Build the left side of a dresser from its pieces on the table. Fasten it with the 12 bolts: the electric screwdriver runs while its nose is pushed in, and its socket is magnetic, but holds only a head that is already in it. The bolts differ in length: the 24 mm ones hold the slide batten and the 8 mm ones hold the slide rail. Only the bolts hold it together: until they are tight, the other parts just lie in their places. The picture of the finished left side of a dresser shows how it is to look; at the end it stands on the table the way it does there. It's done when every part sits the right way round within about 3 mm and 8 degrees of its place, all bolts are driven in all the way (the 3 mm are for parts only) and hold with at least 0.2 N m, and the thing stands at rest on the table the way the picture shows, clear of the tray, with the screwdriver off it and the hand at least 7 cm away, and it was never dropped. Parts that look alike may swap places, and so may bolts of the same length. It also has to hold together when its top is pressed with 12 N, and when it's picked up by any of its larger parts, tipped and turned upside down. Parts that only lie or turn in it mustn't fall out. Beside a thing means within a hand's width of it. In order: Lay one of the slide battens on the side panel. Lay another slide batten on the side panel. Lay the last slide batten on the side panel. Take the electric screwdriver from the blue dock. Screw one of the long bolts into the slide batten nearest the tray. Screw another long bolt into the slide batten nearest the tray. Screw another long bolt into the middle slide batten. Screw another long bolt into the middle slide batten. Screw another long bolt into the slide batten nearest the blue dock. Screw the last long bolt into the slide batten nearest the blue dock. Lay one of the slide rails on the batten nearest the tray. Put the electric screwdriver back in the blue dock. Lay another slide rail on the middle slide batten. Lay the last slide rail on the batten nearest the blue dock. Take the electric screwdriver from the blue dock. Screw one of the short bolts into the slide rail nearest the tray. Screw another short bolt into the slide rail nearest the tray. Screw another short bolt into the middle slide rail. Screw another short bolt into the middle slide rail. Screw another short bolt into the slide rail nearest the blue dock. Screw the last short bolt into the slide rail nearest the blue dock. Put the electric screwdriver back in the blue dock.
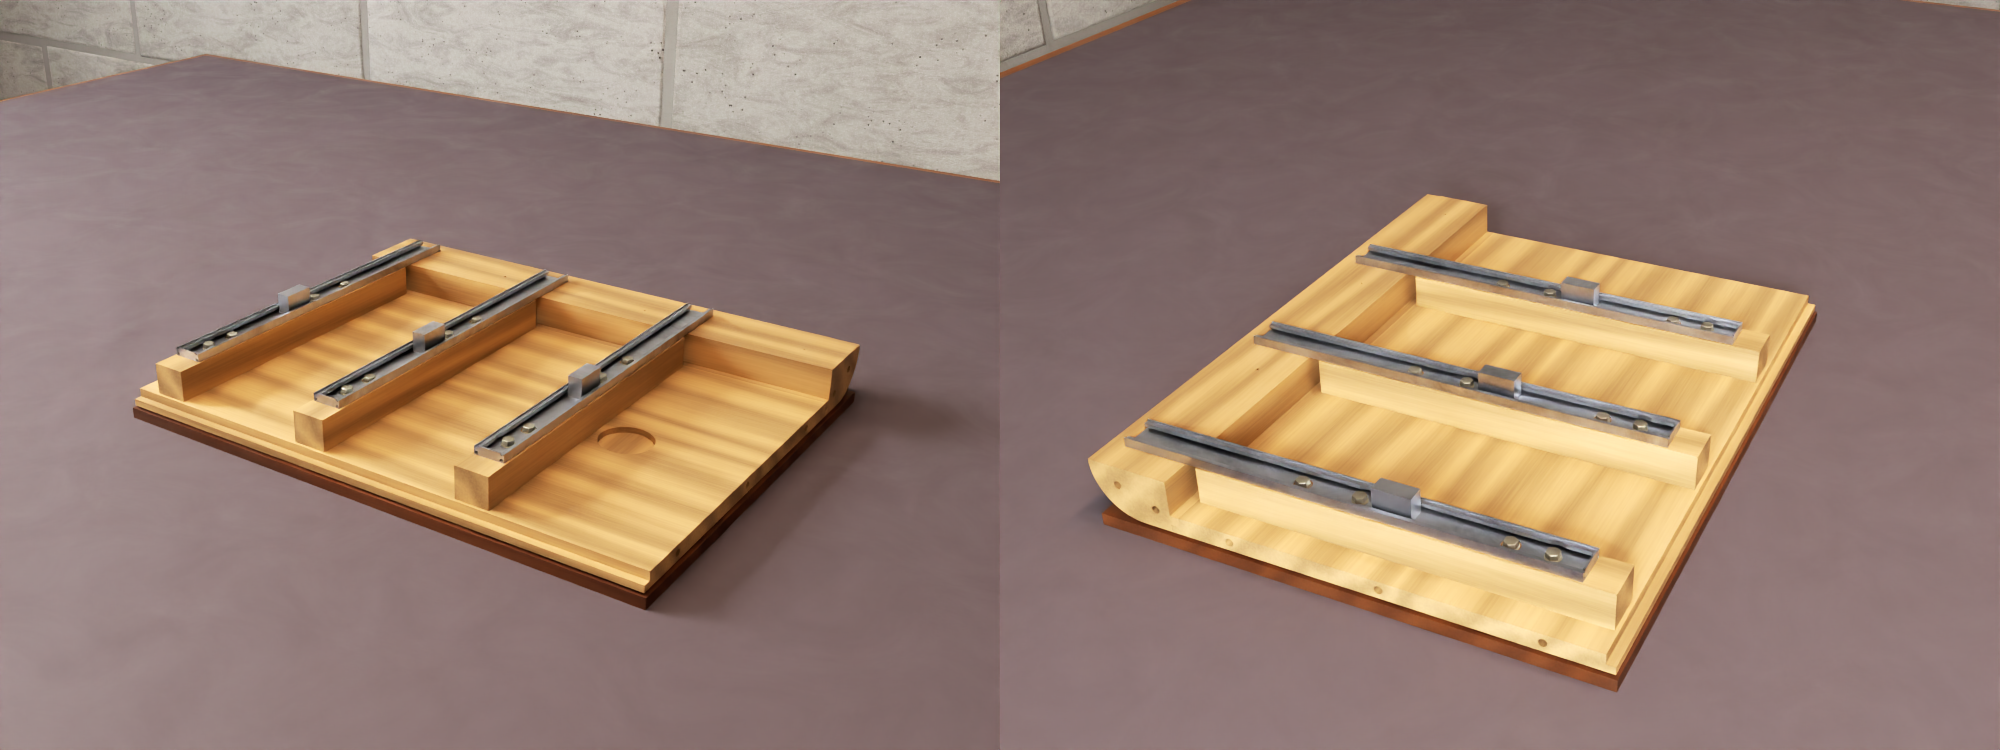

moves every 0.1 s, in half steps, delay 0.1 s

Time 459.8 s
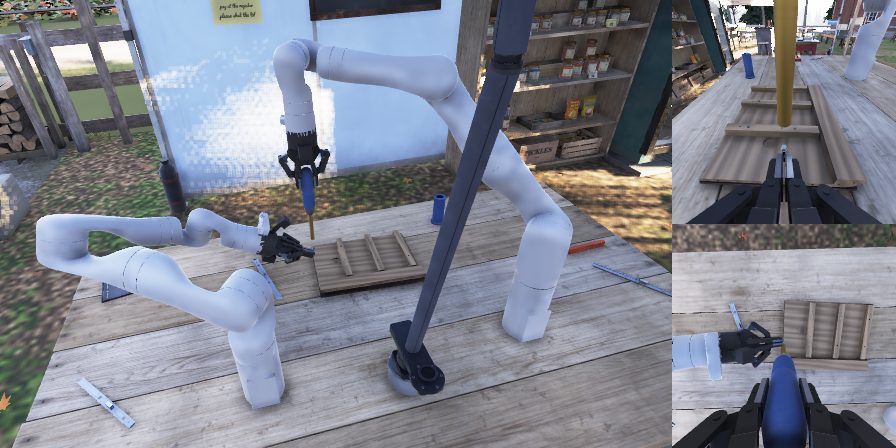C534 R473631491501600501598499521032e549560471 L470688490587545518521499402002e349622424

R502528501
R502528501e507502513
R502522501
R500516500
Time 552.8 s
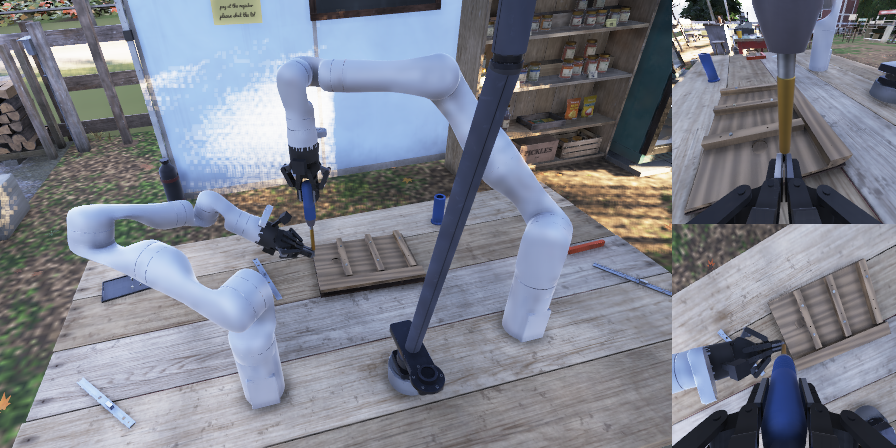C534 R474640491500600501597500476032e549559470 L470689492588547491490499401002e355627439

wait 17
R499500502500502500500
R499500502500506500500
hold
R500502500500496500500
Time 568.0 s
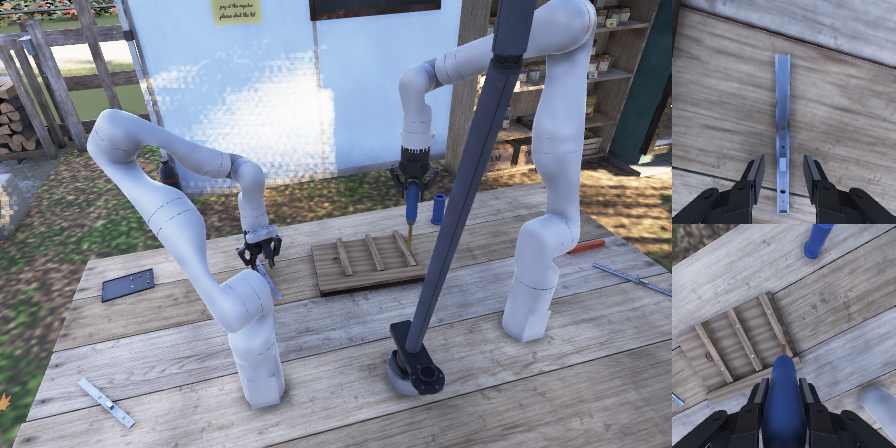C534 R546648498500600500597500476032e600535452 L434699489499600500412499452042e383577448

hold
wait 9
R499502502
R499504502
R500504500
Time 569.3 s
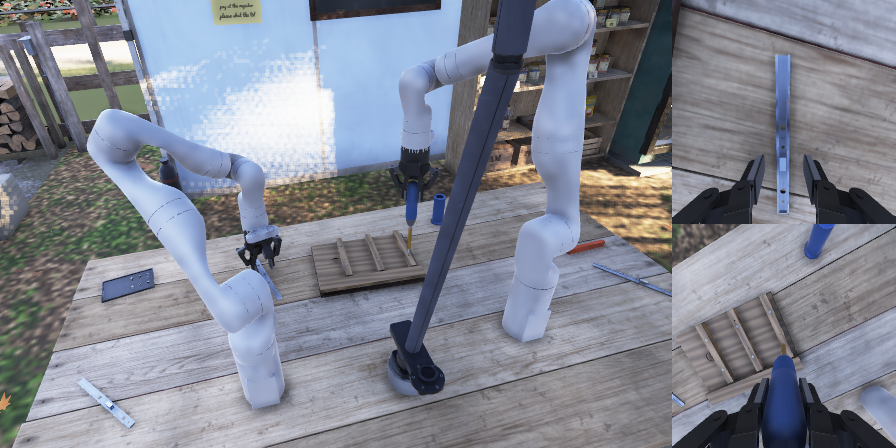C534 R546649499500600500597500476032e600535453 L434699489499600500412499452042e383577448

R500504500
R500504500
R500502500
R500500500
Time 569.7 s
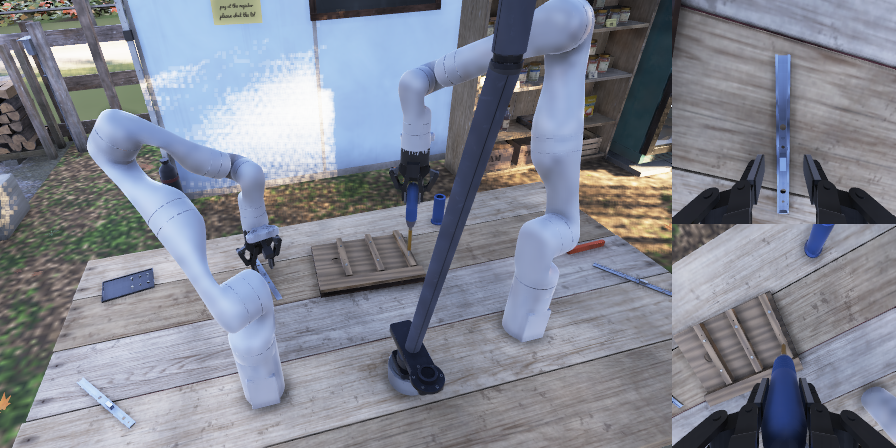C534 R546650499500600500597500476032e599535453 L434699489499600500412499452042e383577448

hold
hold
hold
hold
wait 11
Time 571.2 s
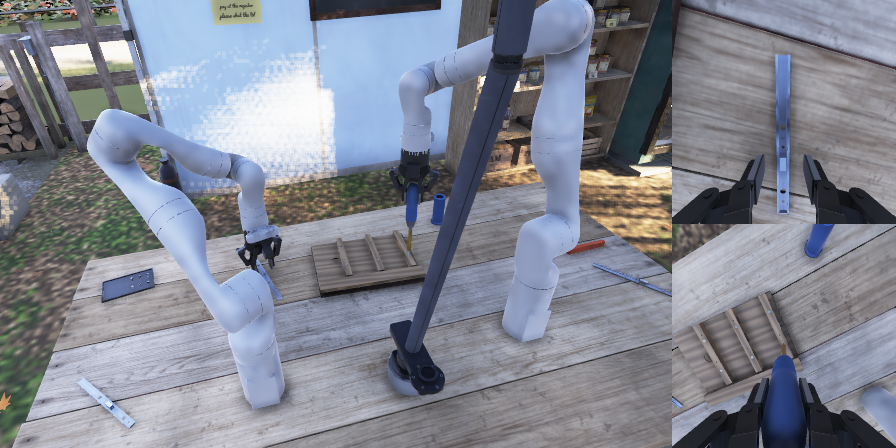C534 R546650499500600500597500476032e599535453 L434699489499600500412499452042e383577448

hold
hold
hold
hold
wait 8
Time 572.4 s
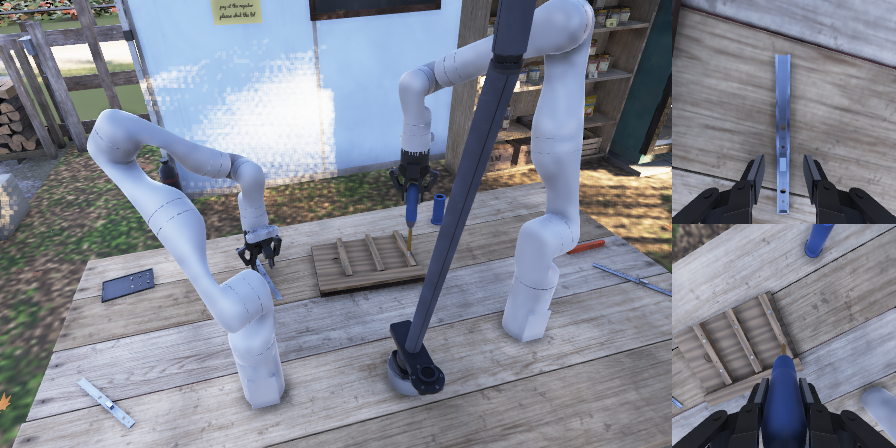C534 R546650499500600500597500476032e599535453 L434699489499600500412499452042e383577448

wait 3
R500500500
R500504500
R500510500
R500512500
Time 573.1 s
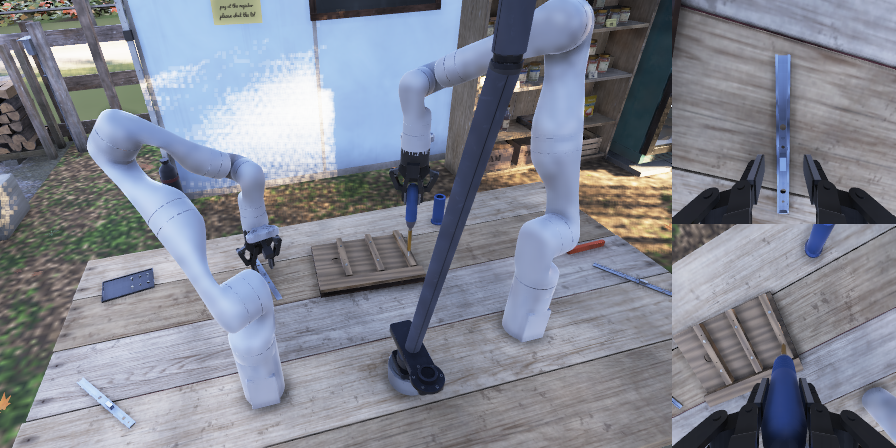C534 R546651499500600500597500476032e599535454 L434699489499600500412499452042e383577448

R501510498
R500506500
R498504499
R500504500
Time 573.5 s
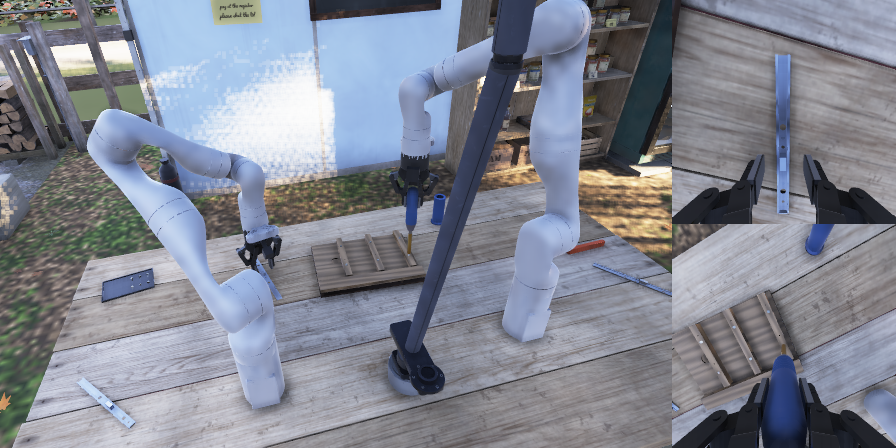C534 R546653499500600500597500476032e599535455 L434699489499600500412499452042e383577448

hold
R500502500
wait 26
R500498500
R502494501
hold
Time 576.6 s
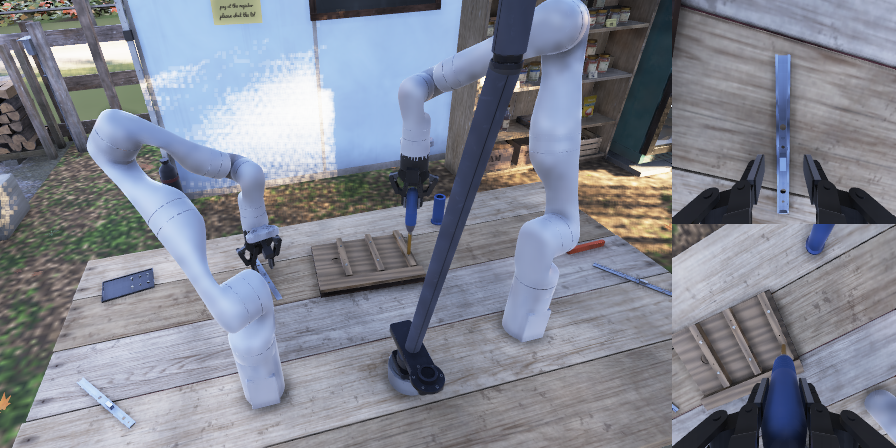C534 R546654498500600500597500476032e599535455 L434699489499600500412499452042e383577448

hold
R498498499
R498500499
R500502500
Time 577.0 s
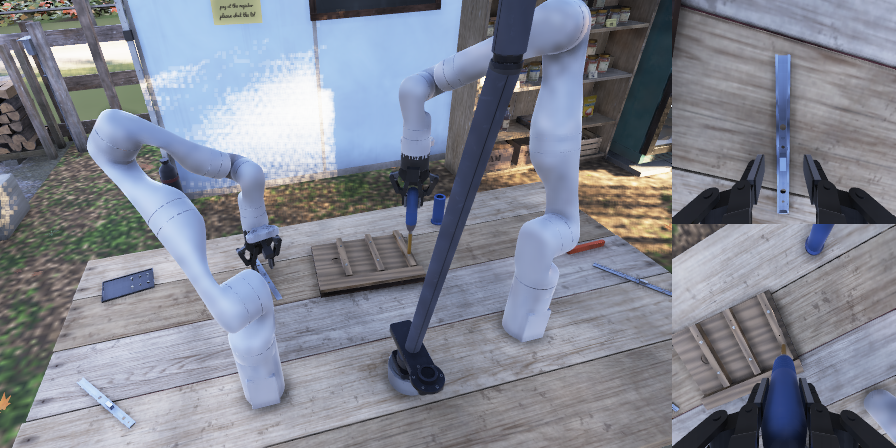C534 R546653498500600500597500476032e599535455 L434699489499600500412499452042e383577448

R500502500
hold
hold
R500500500
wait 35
R500496500
R499494502
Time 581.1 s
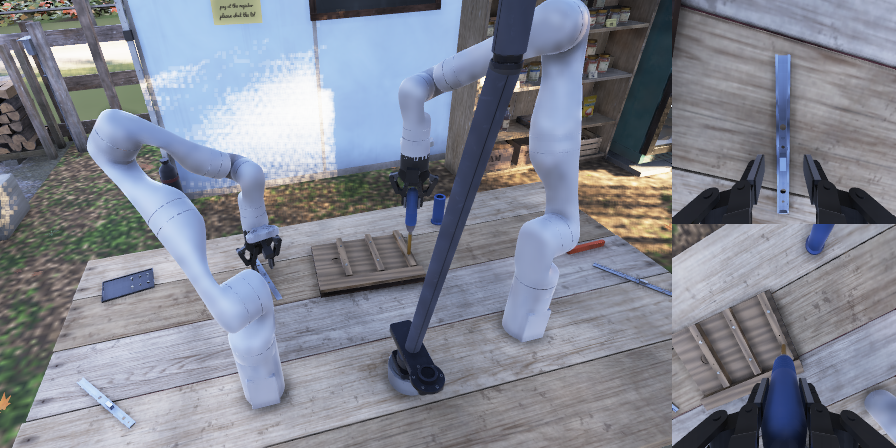C534 R546654498500600500597500476032e599535455 L434699489499600500412499452042e383577448

R499494502
hold
R500500500
R500502500
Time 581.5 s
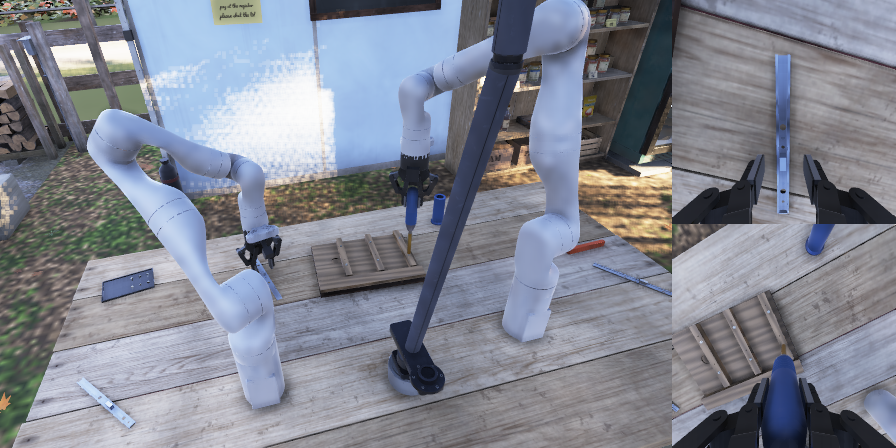C534 R546653499500600500597500476032e599535455 L434699489499600500412499452042e383577448

R500504500
hold
hold
hold
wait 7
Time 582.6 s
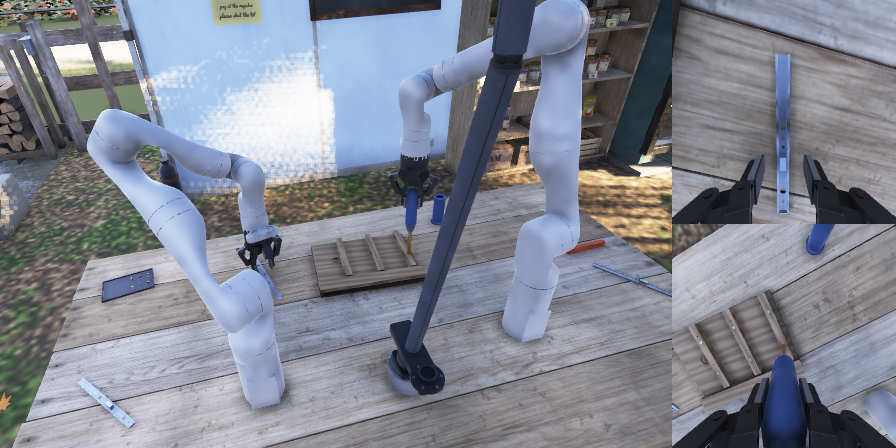C534 R546654499500600500597500476032e599535455 L434699489499600500412499452042e383577448

hold
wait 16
R500504500 L502508501
R500508500 L502516501
R500512500 L503522497
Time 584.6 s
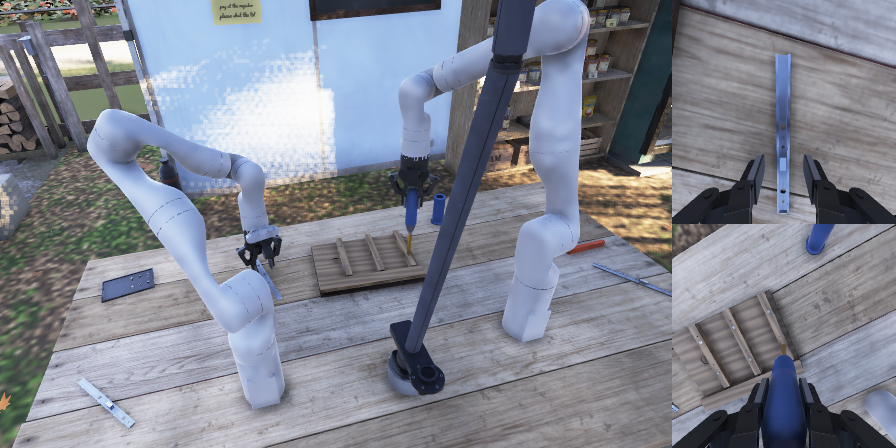C534 R546654499500600500597500476032e598535455 L435701489499600500412499452042e383578449

R501514498 L501522498
L501518498
L500512500
R500510500 L500508500
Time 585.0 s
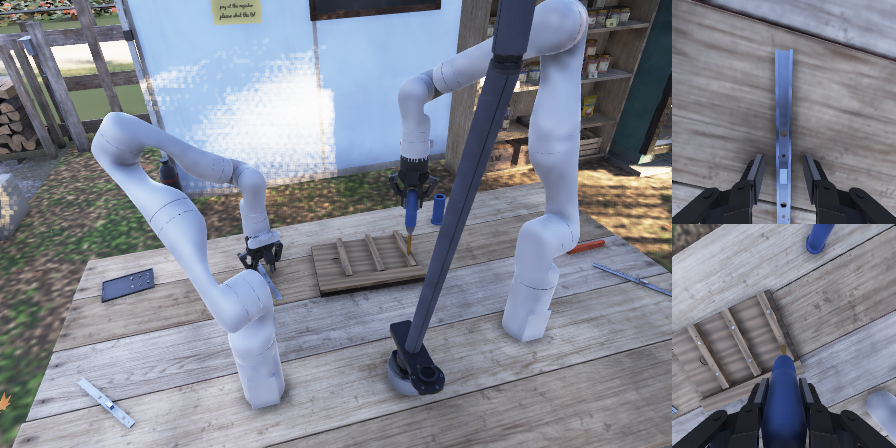C534 R546655499500600500597500476032e598536456 L435705489499600500412499452042e383580451

L500506500
L500504500
R503510499
hold
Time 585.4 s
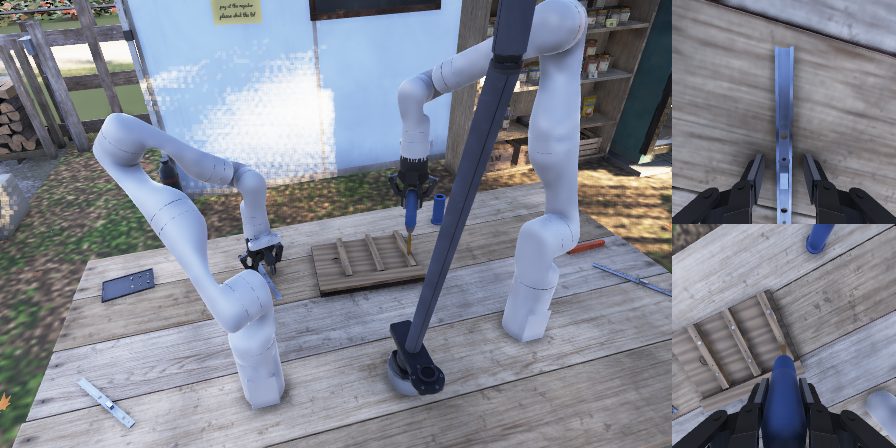C534 R545655499500600500597500476032e598536456 L435706489499600500412499452042e383580452

L498500499500500500460
L498500499500500500460
R501510498 L500500500500500500460
L498502499500500500473
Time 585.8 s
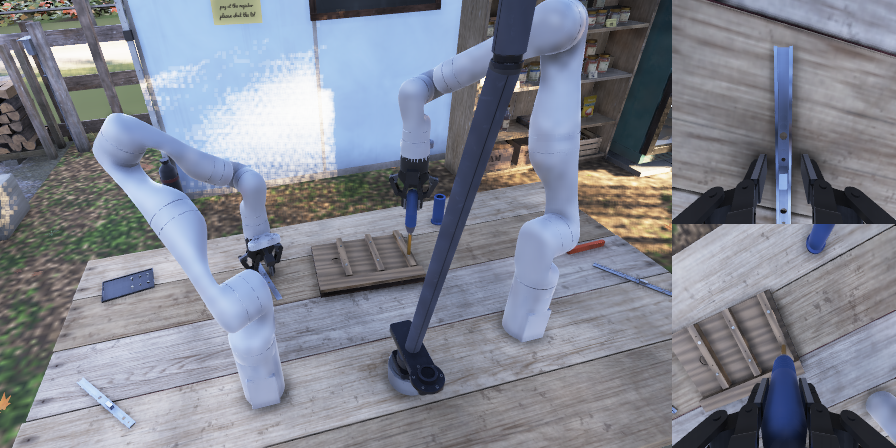C534 R546655499500600500597500476032e598536456 L435706489500600500412500452017e383580452

L498502499
hold
hold
hold
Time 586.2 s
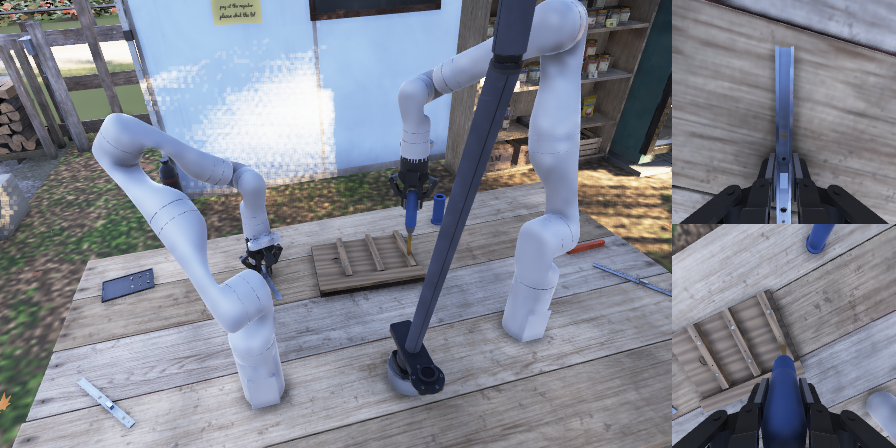C534 R546655499500600500597500476032e598536456 L435706489500600500412500452016e383580451

hold
hold
hold
hold
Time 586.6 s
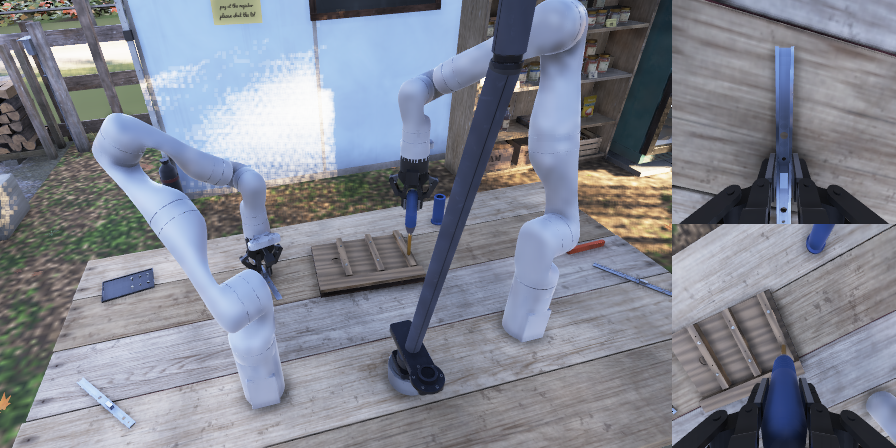C534 R546655499500600500597500476032e598536456 L435706489500600500412500452016e383580451

hold
L498492499
R502510501 L498478499
L499456502
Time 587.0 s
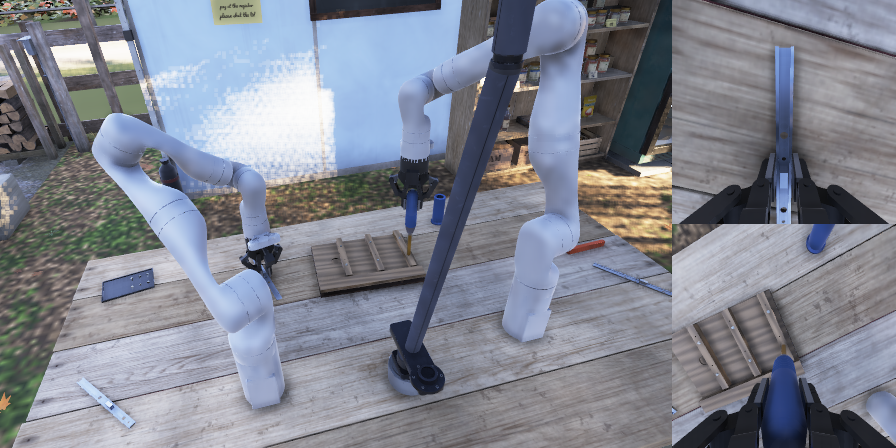C534 R546655499500600500597500476032e598536456 L435704489500600500412500452016e383579450

L500442500e499474470
L500446500
L501462498
R501510498 L500480500
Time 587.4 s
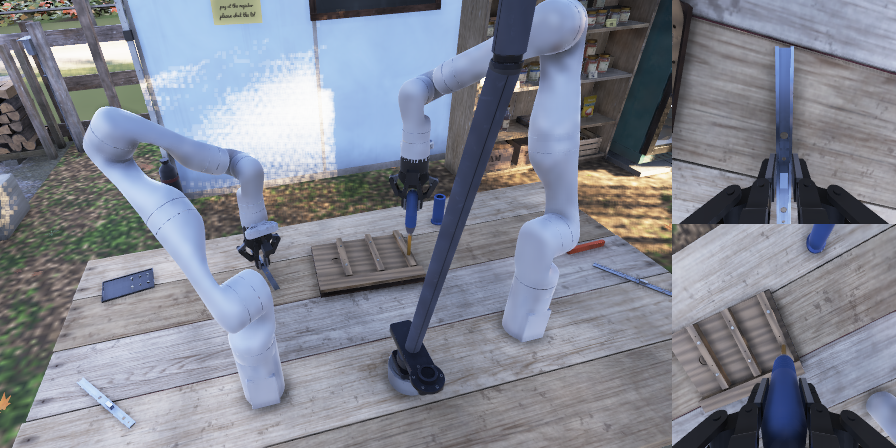C534 R546656499500600500597500476032e598536456 L435694489500600500412500452016e383573444

hold
L500500500
R502510501
hold
